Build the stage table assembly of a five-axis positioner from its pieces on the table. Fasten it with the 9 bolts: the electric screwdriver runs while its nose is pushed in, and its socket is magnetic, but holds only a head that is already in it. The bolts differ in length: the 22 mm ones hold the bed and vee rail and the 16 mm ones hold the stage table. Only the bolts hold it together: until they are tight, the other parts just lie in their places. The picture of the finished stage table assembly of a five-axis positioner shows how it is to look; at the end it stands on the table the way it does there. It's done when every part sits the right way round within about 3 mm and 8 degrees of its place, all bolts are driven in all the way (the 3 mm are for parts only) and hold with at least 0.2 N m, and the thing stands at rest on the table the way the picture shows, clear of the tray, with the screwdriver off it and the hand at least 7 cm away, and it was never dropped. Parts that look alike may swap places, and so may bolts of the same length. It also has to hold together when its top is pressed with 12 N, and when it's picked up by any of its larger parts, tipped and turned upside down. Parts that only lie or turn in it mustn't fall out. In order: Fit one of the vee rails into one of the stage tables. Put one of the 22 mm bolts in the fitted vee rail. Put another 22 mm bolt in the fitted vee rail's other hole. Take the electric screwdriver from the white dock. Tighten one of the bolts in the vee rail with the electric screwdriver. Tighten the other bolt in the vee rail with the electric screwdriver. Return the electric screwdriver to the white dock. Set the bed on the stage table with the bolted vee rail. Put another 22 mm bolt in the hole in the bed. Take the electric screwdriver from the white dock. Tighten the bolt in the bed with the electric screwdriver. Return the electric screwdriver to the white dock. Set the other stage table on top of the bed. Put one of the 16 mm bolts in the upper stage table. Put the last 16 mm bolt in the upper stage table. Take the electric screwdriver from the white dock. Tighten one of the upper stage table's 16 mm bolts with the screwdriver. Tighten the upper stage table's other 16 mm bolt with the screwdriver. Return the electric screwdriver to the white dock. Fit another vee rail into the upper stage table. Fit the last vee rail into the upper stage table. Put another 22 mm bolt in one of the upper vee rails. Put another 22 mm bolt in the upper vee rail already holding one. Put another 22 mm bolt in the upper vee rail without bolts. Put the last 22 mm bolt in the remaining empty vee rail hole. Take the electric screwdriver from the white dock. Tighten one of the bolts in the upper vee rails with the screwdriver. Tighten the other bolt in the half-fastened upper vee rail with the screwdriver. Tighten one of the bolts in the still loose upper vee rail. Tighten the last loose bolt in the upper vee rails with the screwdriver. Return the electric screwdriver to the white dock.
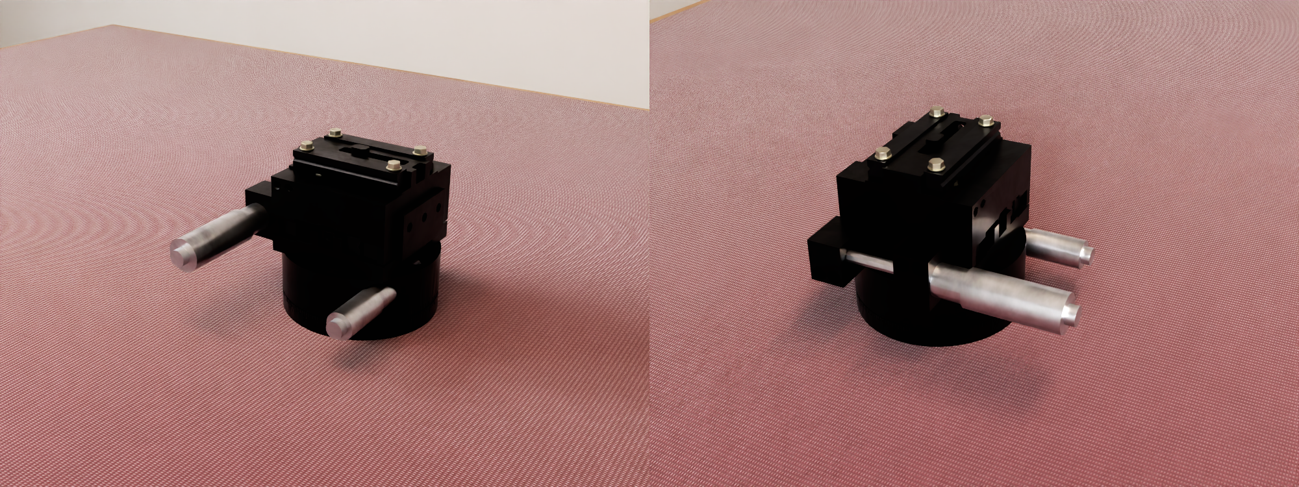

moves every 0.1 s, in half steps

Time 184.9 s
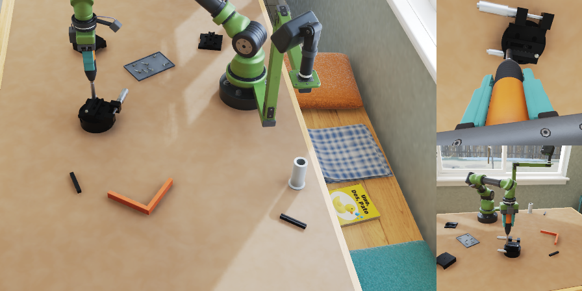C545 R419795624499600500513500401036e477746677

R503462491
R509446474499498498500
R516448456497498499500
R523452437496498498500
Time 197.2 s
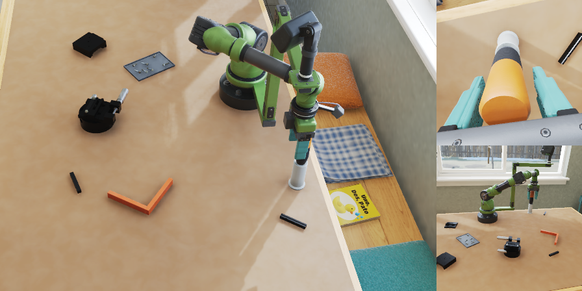C545 R567808556500600500513500401060e503747600

R441494491
R436496490
R436494490
R434496491e466500528
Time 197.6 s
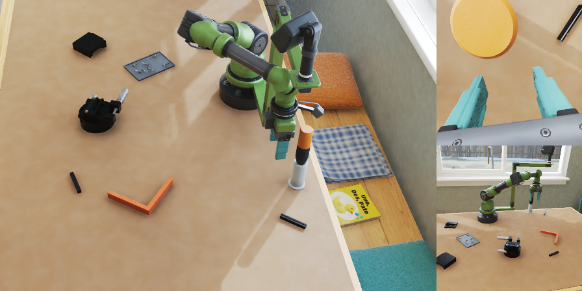C545 R552806554500600500513500401060e496746606

R434496491
R437496492
R445496493
R462496497
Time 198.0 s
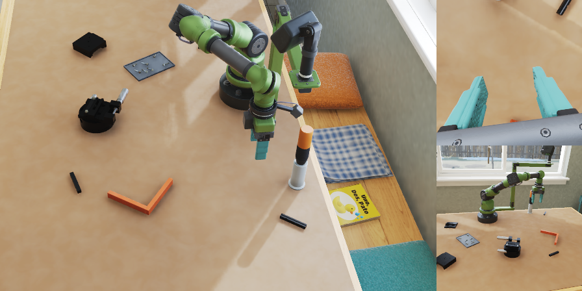C545 R539805552500600500513500401060e490746612

R477496498
Re494504502
hold
hold
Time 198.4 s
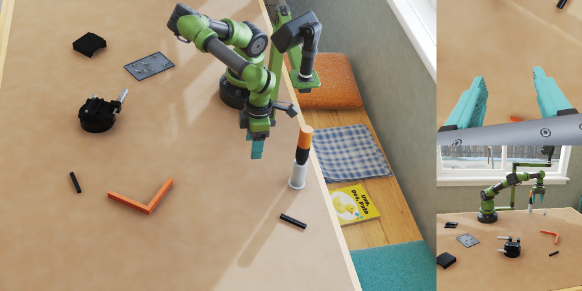C545 R537805552500600500513500401060e489746613

hold
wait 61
R497496499
R493488497500502500500
R478474496500508500500
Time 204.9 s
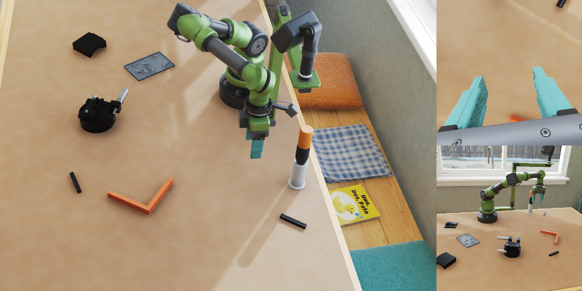C545 R537804552500600500513500401060e489746613

R458464495500514500500
R432464492500522500500
R410468491500528500505e483490533
R397474494500532500500
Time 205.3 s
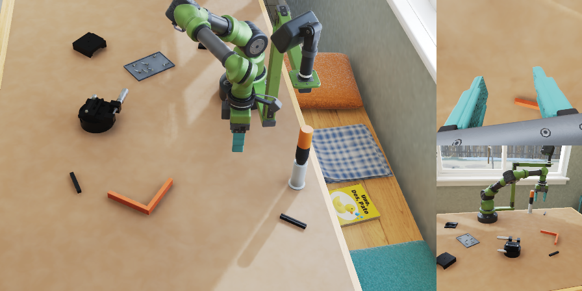C545 R523797551500600500497500400060e487743620

R395478498501532502500
R395482505501532502500e483496533
R396486510500532500503
R394492518500534500500
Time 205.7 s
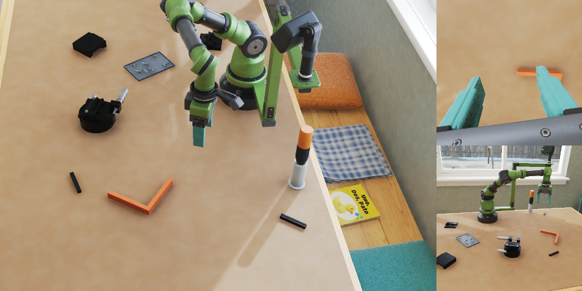C545 R500793552501600501473501404068e483742627

R395494522501534502503e483500533
R396496528501532502500
R397498533501530502503
R400500538501532502500e485504532
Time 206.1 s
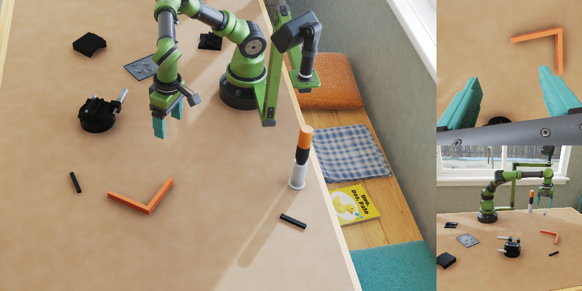C545 R477792558500600501451501413074e480742635

R402498541500532500503
R404500547500530500500
R406500553501530502500
R409502558501530502500e487508535
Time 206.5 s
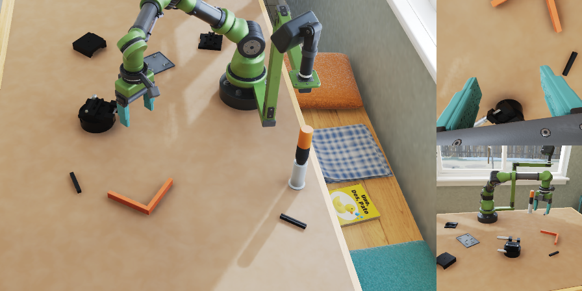C545 R457792568500600501432501427077e477742642

R412504563501530502505
R416506568501530502500
R418504572501530502503
R421504577500530500500e490510536
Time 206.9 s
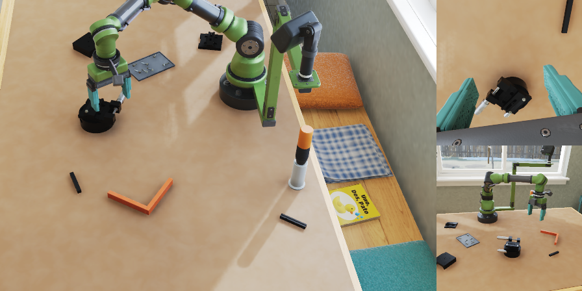C545 R438793583500600502417501444085e475744650

R425508579500530500503
R431510580500528500500
R434510581503528501500
R439512584503528501500e493512536
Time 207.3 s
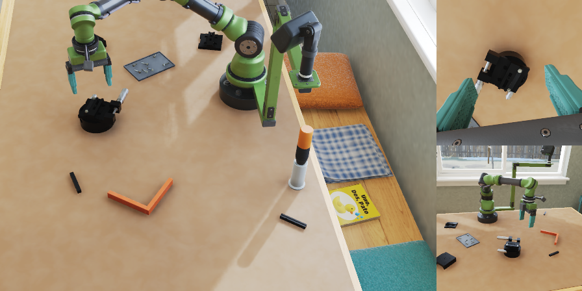C545 R423794600501600502407502464088e473746657

R443514591501528502505
R445512594500528500500
R449510592500528500500
R455514595501528502500e497514536
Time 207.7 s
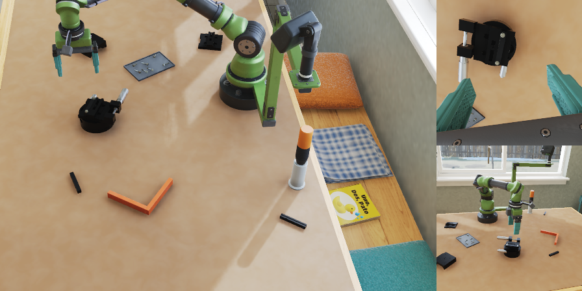C545 R411797620501600502401502484093e472748665

R460516599501528502500
R464516601500528500500
R466516604500526500500
R472518605503526501500e501516538
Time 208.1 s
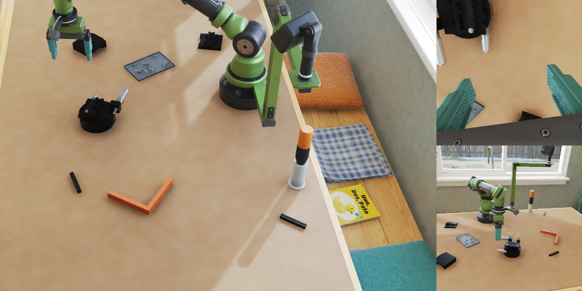C545 R404800639501600502400501503093e473751674

R476518605503526501500
R481520604500526500500
R485522604500526500500
R491526602500526500500e506520542
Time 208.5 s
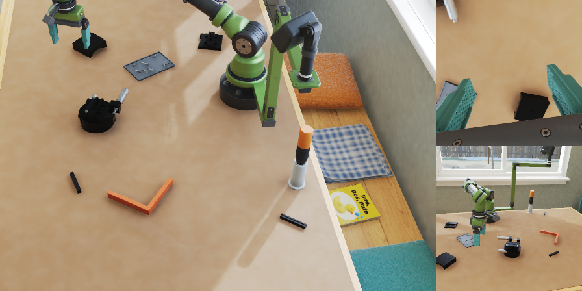C545 R399804662502600502402501522093e473754682

R496528602501526502500
R500532601501524502500
R505536600502524499500
R512542600502524499500e513526544
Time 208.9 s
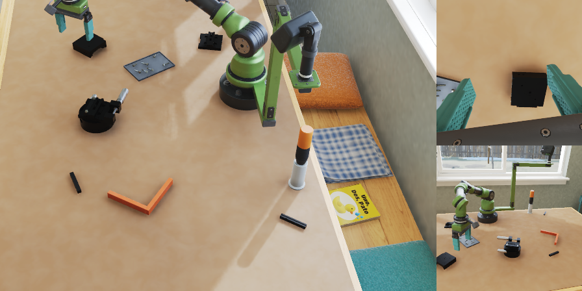C545 R399811684502600502408501540093e475759690

R515548598500522500500
R514554589501520502500
R514560575501518502500
R508562552500514500500
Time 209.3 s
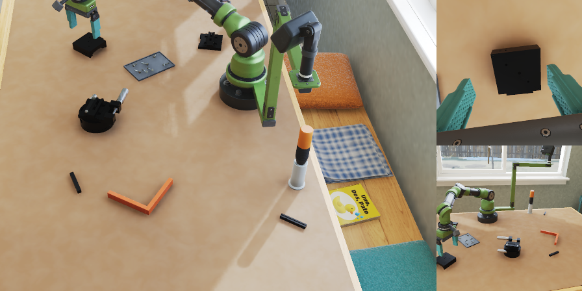C545 R402824706502600502417500556093e479765700

R504558531500508500500
R501542516
R502526506
R500512500
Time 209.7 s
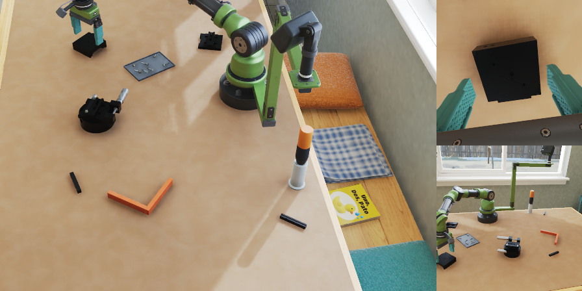C545 R403833711502600502419501559093e479769703

hold
R500500500500502500500
hold
hold
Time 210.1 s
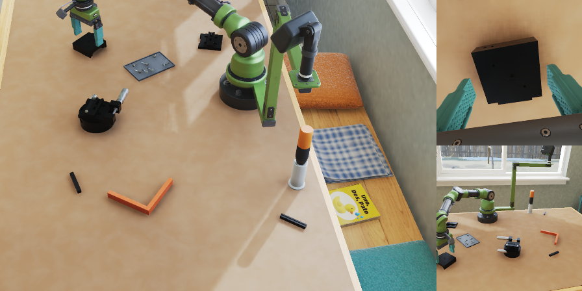C545 R403834710502600502420500559093e479770703

hold
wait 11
R500504500
R500512500e501512504
R501522502
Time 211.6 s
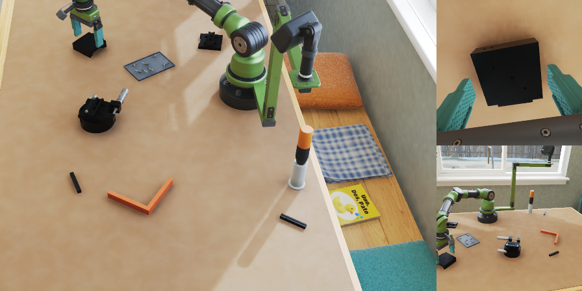C545 R403835710502600502420501559093e479771703

R501530502
R501528502
R501520502
R499510503
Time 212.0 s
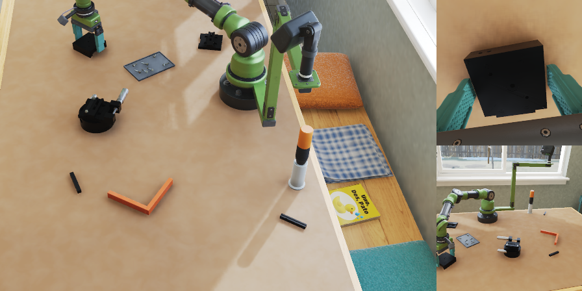C545 R403840711502600502420500560093e479773704

hold
R499500498
R499500498500500500460
R500500500500500500460
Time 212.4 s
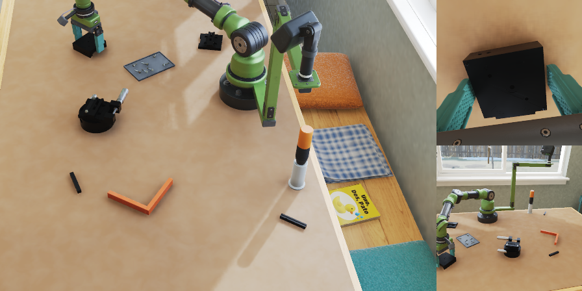C545 R403841711502600502420500559093e479774704

R500500500500500500460
hold
R500498500500500500460
R500498500500500500490
R500498500500500500490
R500498500500500500490
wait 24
R500494500
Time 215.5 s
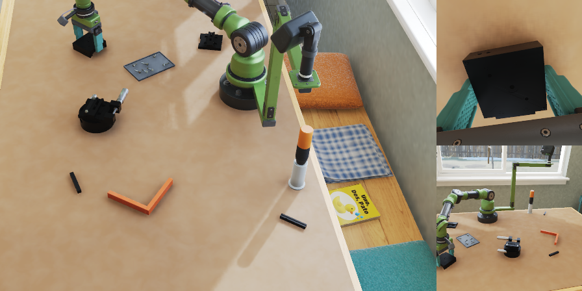C545 R403841711502600502420500559082e479774704

R500486500
R501470494500498500500
R502450484500492500500
R502438467500480500500
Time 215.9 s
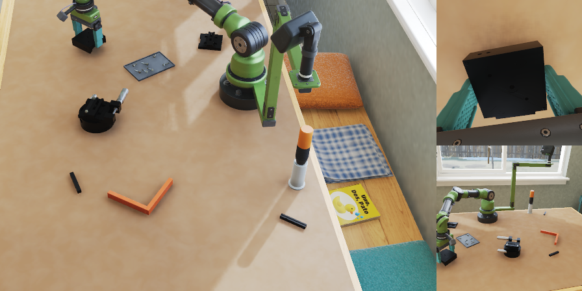C545 R403835709502600502418500557082e479770703

R503436447498468501500e507464493
R504442427498458501500
R506448412498450501500
R508456401497446499500
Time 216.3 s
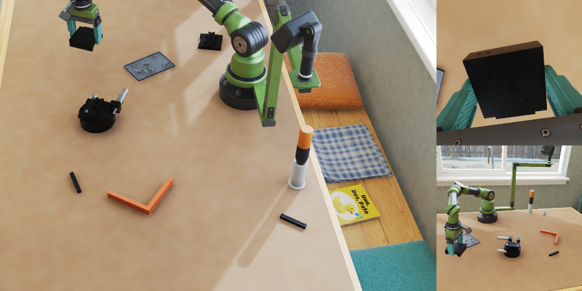C545 R404822692500600502403500525082e481762701

R511462398497444499500e499474481
R514468399497442499500
R515474401498440501500
R518478401498440501500
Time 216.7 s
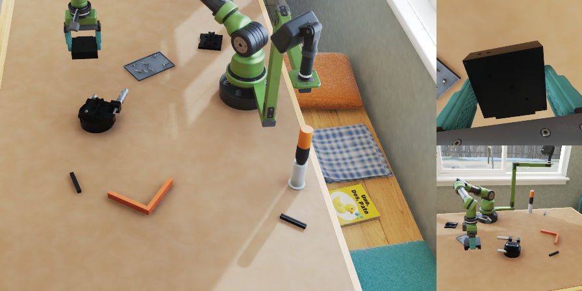C545 R407816670500600500402500481082e481756697

R520478400498442501500e491486475
R521482399499440498500
R520490400500440500500
R523494401500440500500
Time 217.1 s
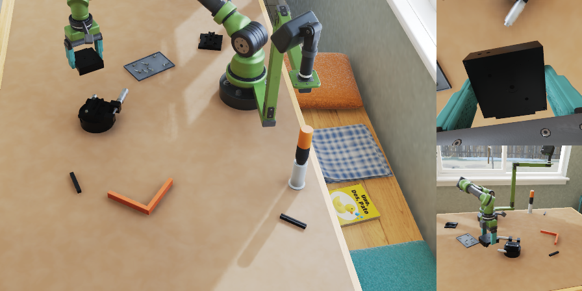C545 R412813648499600500420499440082e479753690

R525496401500438500500e482498466
R526500403500438500500
R528506402499440498500
R526512410502444499500
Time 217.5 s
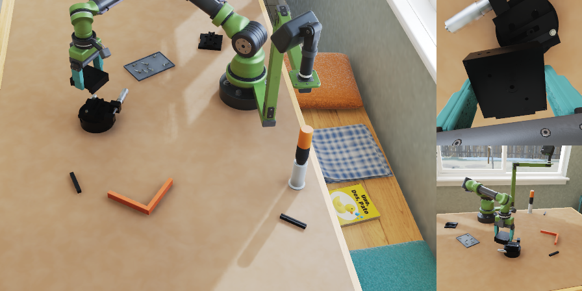C545 R417814627500600500455500411082e475753682

R525518423502450499500e478512464
R518522444500464500500
R511526466500480500500
R503524483500490500500
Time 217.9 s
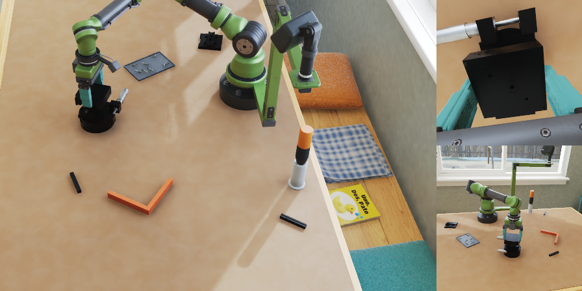C545 R421820617501600501477501403082e471755676

R501516494
R498508501
R498502501
hold
hold
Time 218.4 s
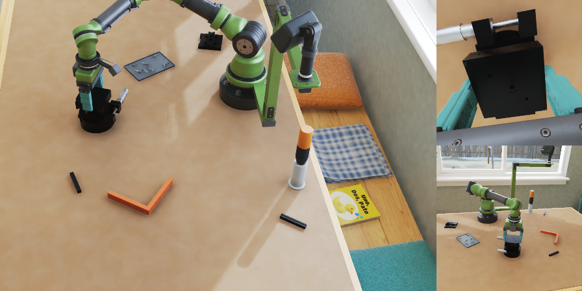C545 R421822616500600501478501402082e470757676

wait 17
R500500500
R500502500
R500506500
R500510500
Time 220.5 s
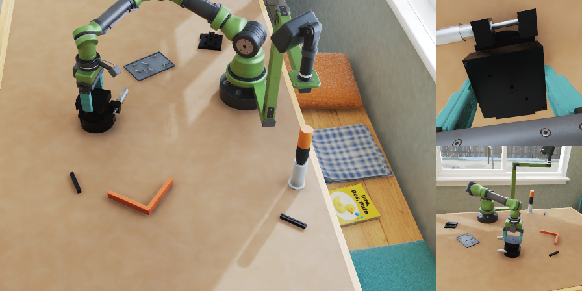C545 R421823616500600501478501403082e470757676

R502514499
R502514499
R503510501
R504506499
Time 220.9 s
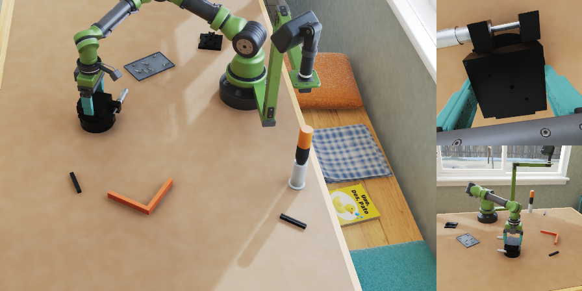C545 R421826616500600501478501402082e469759676

R503502498
R502502499
R502504499
hold
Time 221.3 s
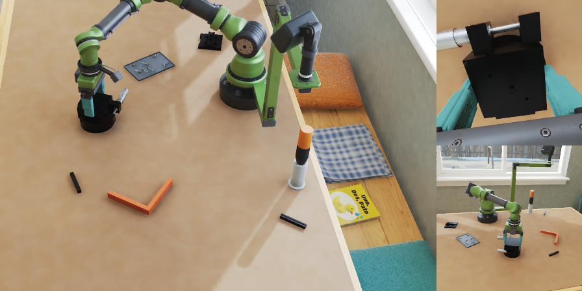C545 R421827616500600501478501403082e469759676

R502500499
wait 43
R500502500500500500514
R500502500500500500511
hold
hold
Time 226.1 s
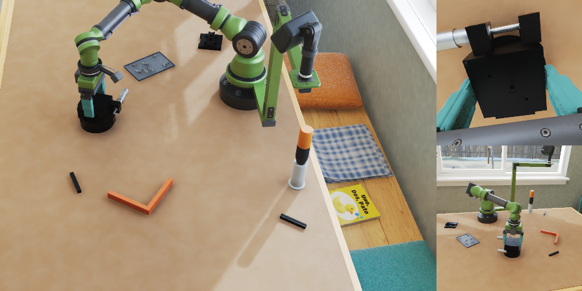C545 R422828616500600501478501403092e469759676

hold
R500500500
hold
R500494500
R500488500
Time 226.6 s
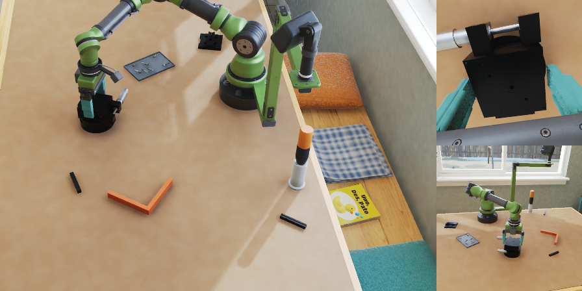C545 R422827616500600501478501403093e469759676

R501476502
R502466506500498500500e508488504
R506464523501496497500
R512470543501494494486
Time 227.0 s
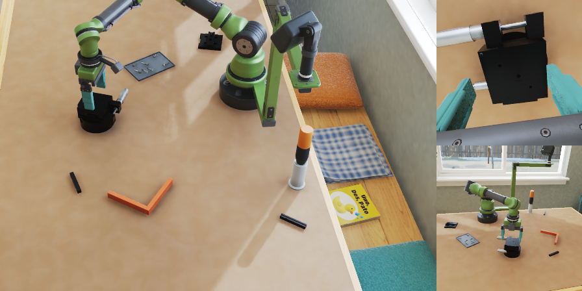C545 R422821618501600501479501402093e471756678

R522478562501494494500
R529486579500494493469
R532492587501494490500e540488563
R535496588501496490460
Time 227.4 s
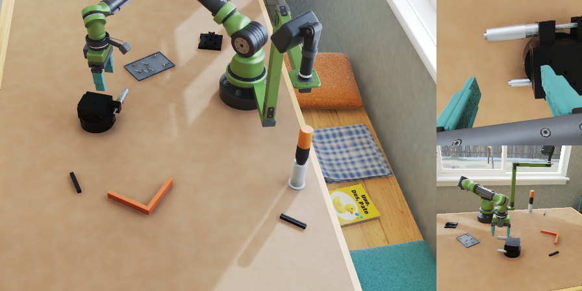C545 R429817636507600501484502401072e478752689

R537500588499500491466
R539504587497504492467e548496561
R537506581497506492500
R536508572497508492488
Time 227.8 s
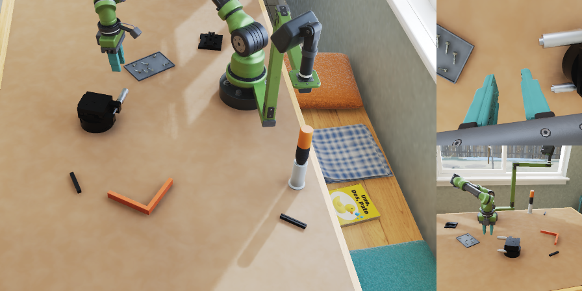C545 R437818654512599498481501402025e489750702

R531508557497508495500e547472519
R527510544498506497491e550422471
R528514549498508497500e554396437
R531516561496514498500e554408433
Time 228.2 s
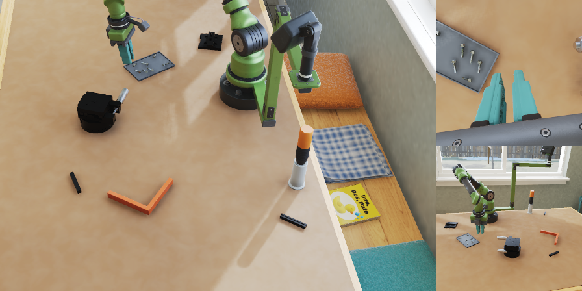C545 R444821666514599495475499403015e500737699

R538524568494520502500e549432443
R543532572495522503500e542450455
R544542569495522503500e529470471
R540550563496522505500e514486488
